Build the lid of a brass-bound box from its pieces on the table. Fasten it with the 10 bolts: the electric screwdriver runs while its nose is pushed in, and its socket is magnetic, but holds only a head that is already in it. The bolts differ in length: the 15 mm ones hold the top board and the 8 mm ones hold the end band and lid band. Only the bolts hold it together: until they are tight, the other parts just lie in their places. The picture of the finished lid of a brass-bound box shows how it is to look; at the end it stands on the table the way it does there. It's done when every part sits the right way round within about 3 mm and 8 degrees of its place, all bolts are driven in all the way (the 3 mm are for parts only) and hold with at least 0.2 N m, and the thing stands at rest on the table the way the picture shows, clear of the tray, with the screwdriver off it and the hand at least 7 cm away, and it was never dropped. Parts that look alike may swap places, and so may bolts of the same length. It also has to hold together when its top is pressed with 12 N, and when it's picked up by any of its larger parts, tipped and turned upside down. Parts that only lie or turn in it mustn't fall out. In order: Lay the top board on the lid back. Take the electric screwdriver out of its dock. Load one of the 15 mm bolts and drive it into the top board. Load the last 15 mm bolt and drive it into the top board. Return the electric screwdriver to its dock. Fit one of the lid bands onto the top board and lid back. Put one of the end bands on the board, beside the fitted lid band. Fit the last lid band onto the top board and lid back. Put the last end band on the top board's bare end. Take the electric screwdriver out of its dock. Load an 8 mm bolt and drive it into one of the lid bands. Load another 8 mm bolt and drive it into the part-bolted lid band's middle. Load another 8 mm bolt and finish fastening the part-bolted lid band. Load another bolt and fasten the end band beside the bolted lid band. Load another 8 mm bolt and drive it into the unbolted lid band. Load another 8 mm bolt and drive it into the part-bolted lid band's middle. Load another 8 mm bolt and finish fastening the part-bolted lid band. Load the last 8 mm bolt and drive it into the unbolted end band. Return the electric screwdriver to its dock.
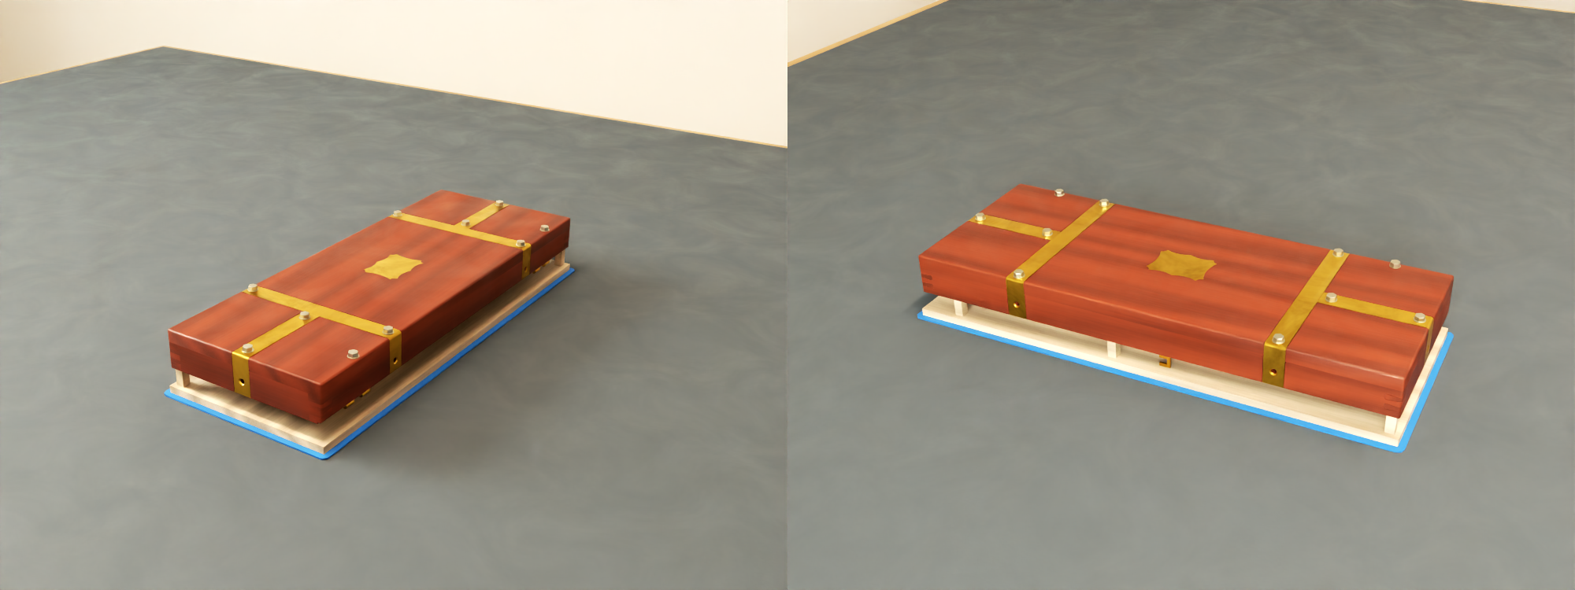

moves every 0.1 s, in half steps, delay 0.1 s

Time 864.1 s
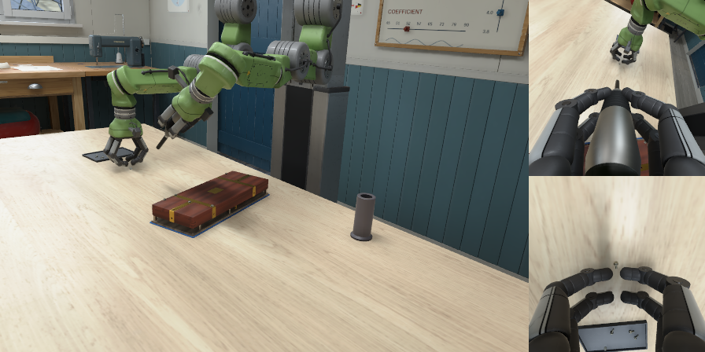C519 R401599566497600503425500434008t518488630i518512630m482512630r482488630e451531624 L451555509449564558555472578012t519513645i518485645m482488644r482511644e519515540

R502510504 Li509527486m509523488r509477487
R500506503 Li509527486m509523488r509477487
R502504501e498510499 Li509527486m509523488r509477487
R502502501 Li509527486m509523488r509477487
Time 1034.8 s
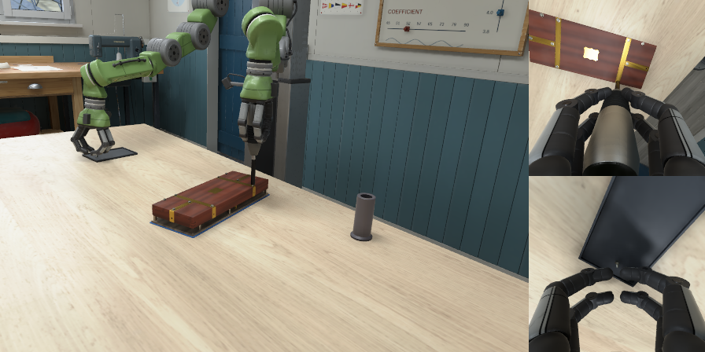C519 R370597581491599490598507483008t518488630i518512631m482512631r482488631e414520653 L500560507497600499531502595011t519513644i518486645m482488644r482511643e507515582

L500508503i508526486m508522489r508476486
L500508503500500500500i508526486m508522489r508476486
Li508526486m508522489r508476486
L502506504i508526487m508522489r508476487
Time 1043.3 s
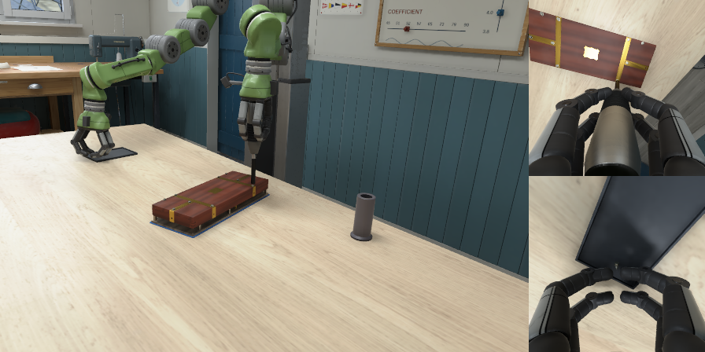C519 R370599581492599490598506482008t518488630i518512631m482512631r482488631e413517652 L500559506499600499531501595011t519513644i518486645m482488643r482512644e507503584

Li508526486m508522489r508476486
R500500503 Li508526486m508522489r508476486
R500500506 Li508526486m508522489r508476486
Li508526486m508522489r508476486
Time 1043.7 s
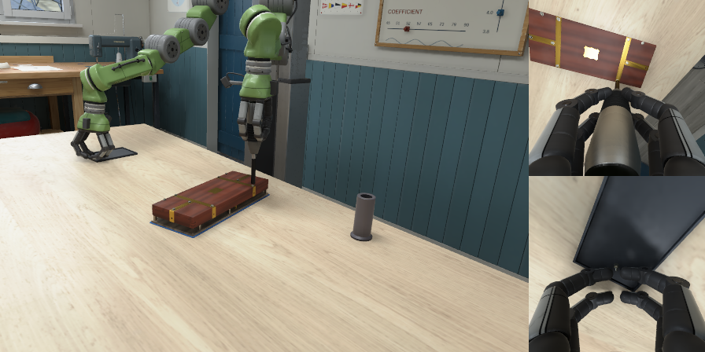C519 R370600581492599491598506481008t518488630i518512631m482512631r482488631e413517651 L500559506499600499531501595011t519513644i518486645m482488643r482512644e507503584

Li508526486m508522489r508476486
Li508526486m508522489r508476486
Rt500504500i500497500m500497500r500503500 Li508526486m508522489r508476486
Rt500505500i500495500m500495500r500505500 Li508526486m508522489r508476486
Rt500505500i500495500r500505500 Li508526486m508522489r508476486
Rt500504500i500495500m500495500r500505500 Li508526486m508522489r508476486
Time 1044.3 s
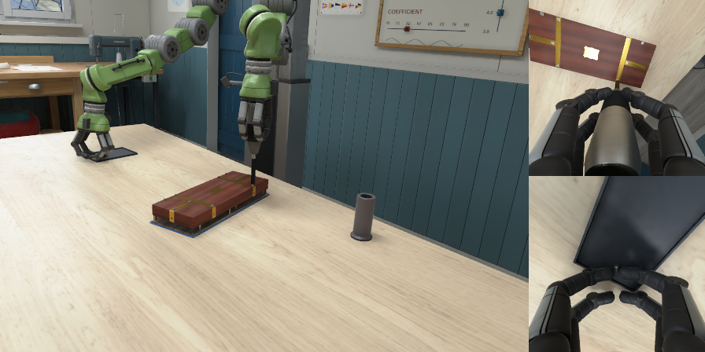C519 R370600581492599491598506481003t518491630i518510631m482510631r482490631e413517651 L500559506499600499531501595011t519513644i518486645m482488643r482512644e507503584

Rt500500499i500499499m500499499r500501499 Li508526486m508522489r508476486
Rt500501499i500496498m500496498r500503498 Li508526486m508522489r508476486
Rr500503498 Li508526486m508522489r508476486
Rt500502499 Li508526486m508522489r508476486
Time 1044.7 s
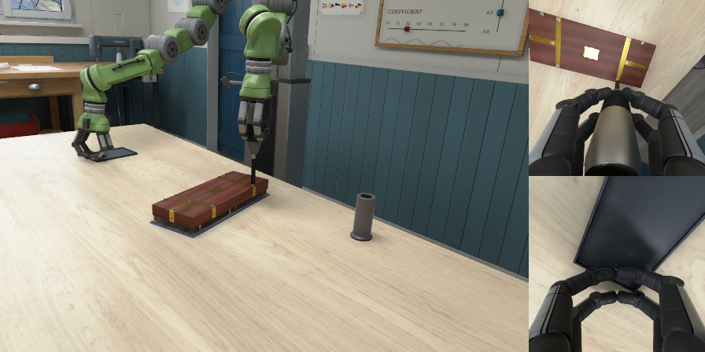C519 R370600581492599491598506481000t518493630i518507630m482507630r482493630e413517651 L500559506499600499531501595011t519513644i518486645m482488643r482512644e507503584

Li508526486m508522489r508476486
Li508526486m508522489r508476486
Li508526486m508522489r508476486
Li508526486m508522489r508476486
Li508526486m508522489r508476486
Li508526486m508522489r508476486
Li508526486m508522489r508476486
Li508526486m508522489r508476486
Li508526486m508522489r508476486
Li508526486m508522489r508476486
Li508526486m508522489r508476486
Li508526486m508522489r508476486
Li508526486m508522489r508476486
Li508526486m508522489r508476486
Li508526486m508522489r508476486
Li508526486m508522489r508476486
Li508526486m508522489r508476486
Li508526486m508522489r508476486
Li508526486m508522489r508476486
Li508526486m508522489r508476486
Li508526486m508522489r508476486
Li508526486m508522489r508476486
Li508526486m508522489r508476486
Li508526486m508522489r508476486
Li508526486m508522489r508476486
Li508526486m508522489r508476486
R502496504 L499488504i508526486m508522489r508476486e498508496
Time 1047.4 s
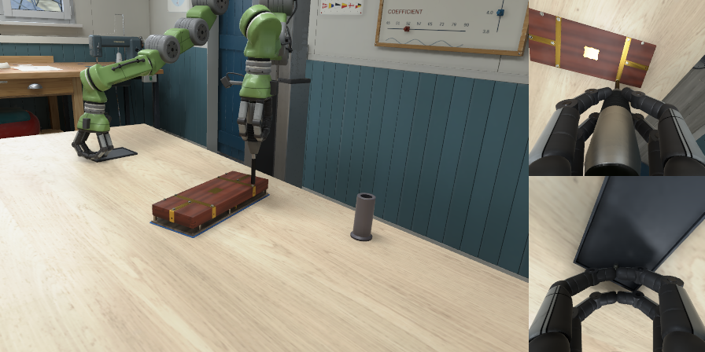C519 R370600581492599491598506481000t518493630i518507631m482506630r482493630e413517651 L500559506499600499531501595011t519513644i518486645m482488643r482512644e507503584

R502494504 L496482507500502503500i508526486m508522489r508476486
R503486505 L487476515502502507500i508526486m508522489r508476486
R505474504498504499500 L474470527505504512500i508526486m508522489r508476486e499488504
R510464506497512495500 L455464543511506520500i508526486m508522489r508476486e498492509
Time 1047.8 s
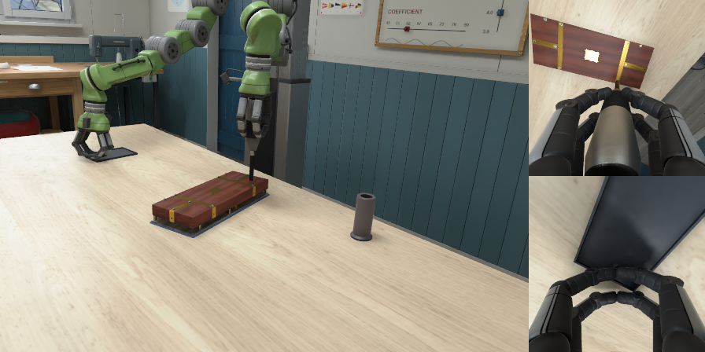C519 R370599581492599491598506481000t518493630i518507631m482506630r482493630e413518652 L498556508497600500532502595011t519513644i518486645m482488643r482512644e507503584

R515450505496524489500e502492507 L440464554513508527500i508526486m508522489r508476486
R522440506494540482500 L435470560515508532500i508526486m508522489r508476486e498496514
R529438506494552476500e501494514 L434478564518508534500i508526486m508522489r508476486e500504516
R533442505494558474500 L434482561518510534500i508526486m508522489r508476486e499506513
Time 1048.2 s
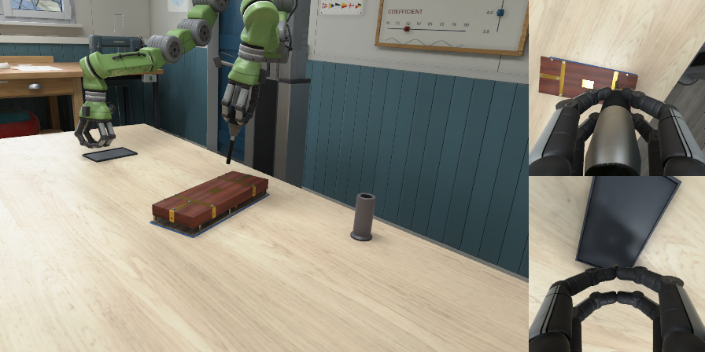C519 R373590581498599489593498464000t518493630i518507631m482506630r482493630e414517654 L486550518479597509536500593011t519513644i518486645m482488643r482512644e507502588

R537462509495560472500 L435494563518510534500i508526486m508522489r508476486
R536472505496560470500 L431498562518510534500i508526486m508522489r508476486e497516516
R536488507499560467500 L427504566520510535500i508526486m508522489r508476486
R534494506500560466500 L427502566518510534500i508526486m508522489r508476486e494528519
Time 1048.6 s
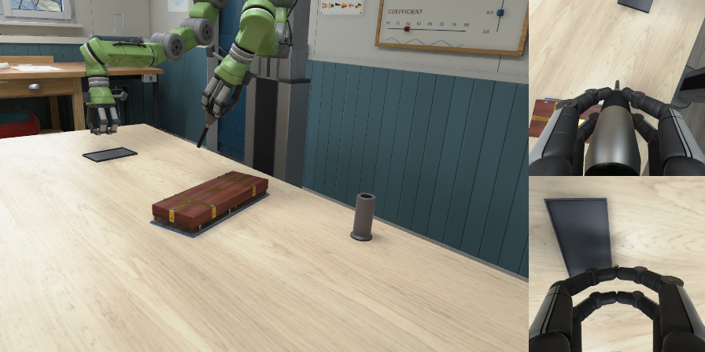C519 R381580582511598483567480428000t518493630i518507631m482506630r482493630e415515658 L471548531457587523543498590011t519513644i518486645m482488644r482512644e507504593

R536500507502560467500 L428506568518510534500i508526486m508522489r508476486
R536498507505558467500 L429518563517508533500i508526486m508522489r508476486
R534498506509556465500 L433534559516508530500i508526486m508522489r508476486
R533504505510556464500 L443550551513508527500i508526486m508522489r508476486
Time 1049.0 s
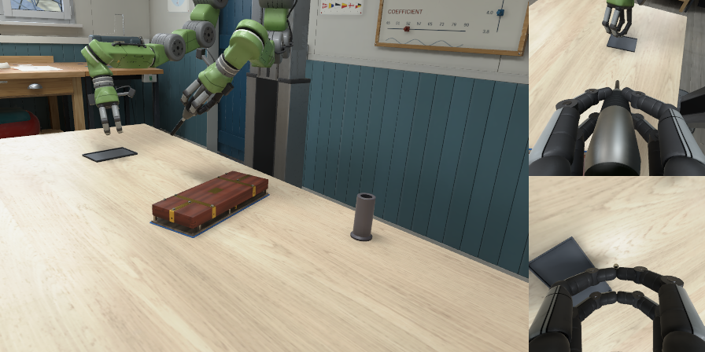C519 R388580582525594476523470407000t518493630i518507630m482506630r482493630e416516662 L455550545439571536550498587011t519513644i518486645m482488644r482512644e506511599

R534516506512556465500 L449562543512506526500i508526486m508522489r508476486
R534528506513554464500 L456564539510504522500i508526486m508522489r508476486
R534542506516552463500e496516502 L463556534508504518500i508526486m508522489r508476486
R533550505515548465500 L472540526505504512500i508526486m508522489r508476486
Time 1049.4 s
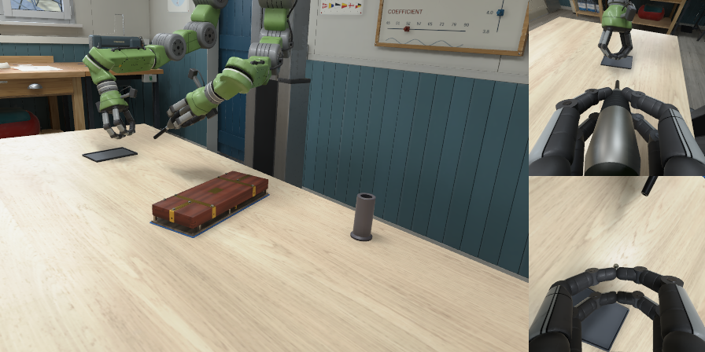C519 R396583583538588471476479405000t518493630i518506630m482506630r482493630e416516664 L443562555430555546554499584011t519513644i518486645m482488644r482512644e504520601

R529552506513540469500e496528502 L483522517503502508500i508526486m508522489r508476486
R520536504508528478500 L493506508i508526486m508522489r508476486e498502499
R513524506506518487500e499518502 Li508526486m508522489r508476486
R506506502 Li508526486m508522489r508476486
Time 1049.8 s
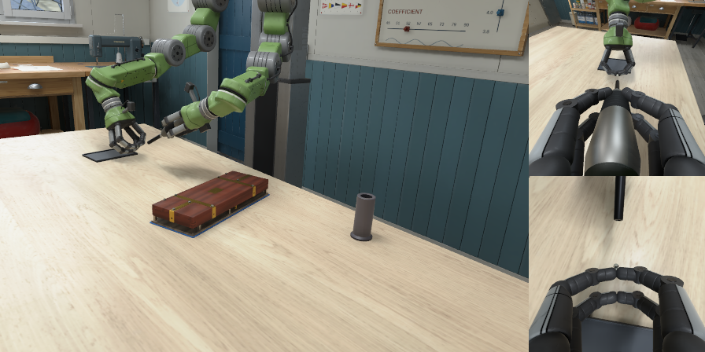C519 R402594583548581467446498416000t518493630i518506630m482506630r482493630e415521664 L439569558428549549556500583011t519513644i518486645m482488644r482512644e503525602

L502498504i508526486m508522489r508476486
Li508526486m508522489r508476486
Li508526486m508522489r508476486
Li508526486m508522489r508476486
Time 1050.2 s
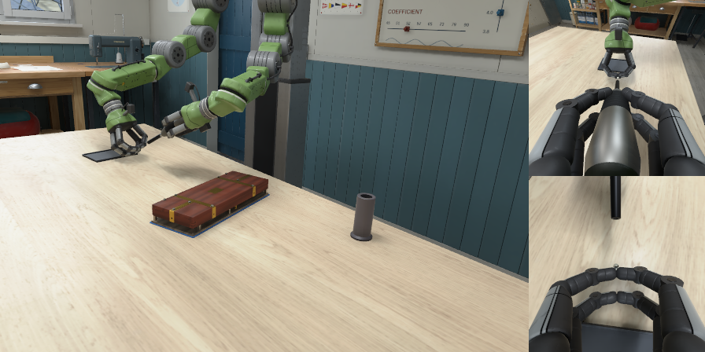C519 R403595583548581466443500418000t518493630i518506630m482506630r482493630e416522664 L439569558427549548556500583011t519513644i518486645m482488644r482512644e503525602

Li508526486m508522489r508476486
Li508526486m508522489r508476486
Li508526486m508522489r508476486
Li508526486m508522489r508476486
Li508526486m508522489r508476486
Li508526486m508522489r508476486
Li508526486m508522489r508476486
Li508526486m508522489r508476486
Li508526486m508522489r508476486
Li508526486m508522489r508476486
Li508526486m508522489r508476486
Li508526486m508522489r508476486
Li508526486m508522489r508476486
Li508526486m508522489r508476486
Li508526486m508522489r508476486
L499496504501498496500i508526486m508522489r508476486
L492494509506490487500i508526486m508522489r508476486
L484492515513482479500i508526486m508522489r508476486
L479490521519476472500i508526486m508522489r508476486
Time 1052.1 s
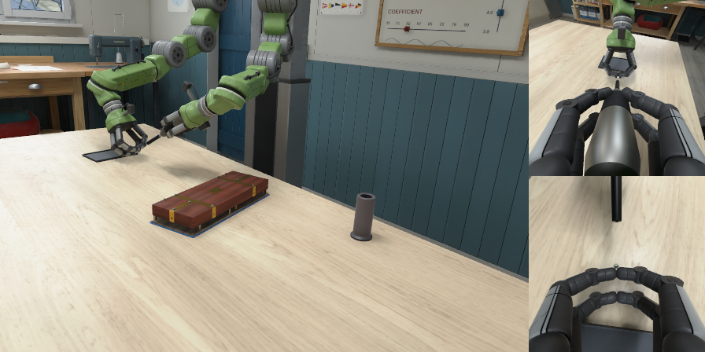C519 R403595583548581466443500418000t518493630i518506630m482506630r482493630e416522664 L438568559428552547551494586011t519513644i518486645m482488644r482512644e503524603

L476490524522474466500i508526486m508522489r508476486
L476492524522474466500i508526486m508522489r508476486
L476496522518478473500i508526486m508522489r508476486
L479502519510486485500i508526486m508522489r508476486
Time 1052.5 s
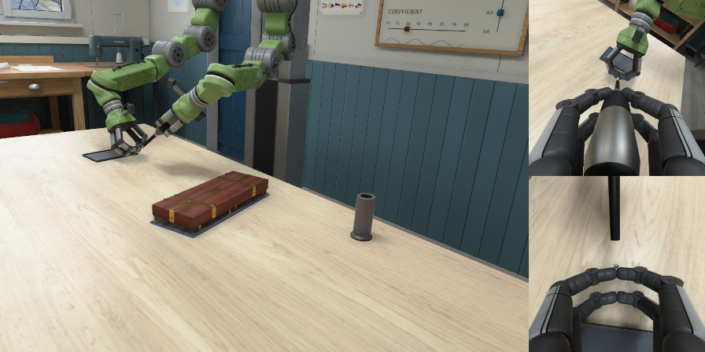C519 R403595583548581466443500418000t518493630i518506630m482506630r482493630e416522664 L433568564434562543530470590011t519513644i518486645m482488644r482512644e502522608

L483508514504494493500i508526486m508522489r508476486
L488508511i508526486m508522489r508476486
L492506509i508526486m508522489r508476486
L496502507i508526486m508522489r508476486
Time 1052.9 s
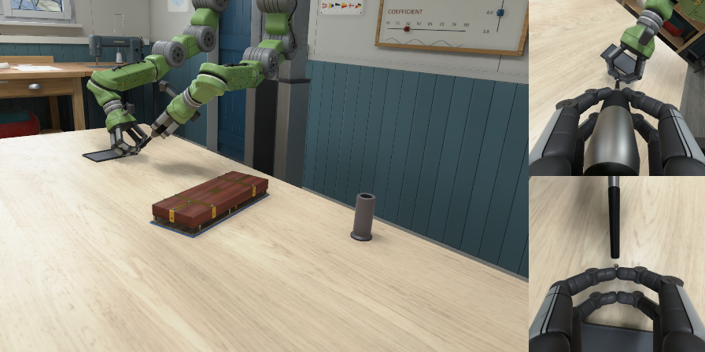C519 R403595583548581466443500418000t518493630i518506630m482506630r482493630e416522664 L429570566435564542524465591011t519513644i518486645m482488644r482512644e501522610

R500496506 L498498506i508526486m508522489r508476486
Li508526486m508522489r508476486
R500498503 Li508526486m508522489r508476486
Li508526486m508522489r508476486
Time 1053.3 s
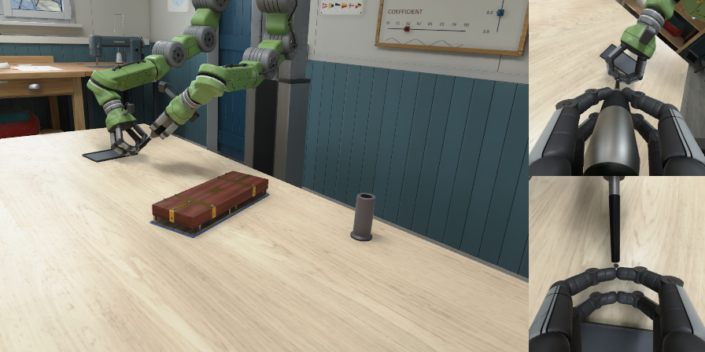C519 R403595583548581466443500418000t518493630i518506630m482506630r482493630e416522665 L428570567435564542525465591011t519513644i518486645m482488644r482512644e501523610

Li508526486m508522489r508476486
Li508526486m508522489r508476486
Li508526486m508522489r508476486
Li508526486m508522489r508476486
Li508526486m508522489r508476486
Li508526486m508522489r508476486
Li508526486m508522489r508476486
Li508526486m508522489r508476486
Li508526486m508522489r508476486
Li508526486m508522489r508476486
Li508526486m508522489r508476486
Li508526486m508522489r508476486
L500498503i508526486m508522489r508476486
L497498503i508526486m508522489r508476486
L496498505i508526486m508522489r508476486
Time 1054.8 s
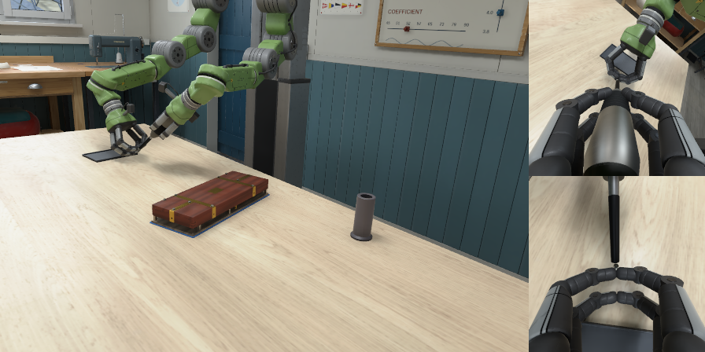C519 R403595583548581466443500418000t518493630i518506630m482506630r482493630e416522664 L428570567435564542525465591011t519513644i518486645m482488644r482512644e501523610

Li508526486m508522489r508476486
L499498504i508526486m508522489r508476486
Li508526486m508522489r508476486
L500498503503496497500i508526486m508522489r508476486
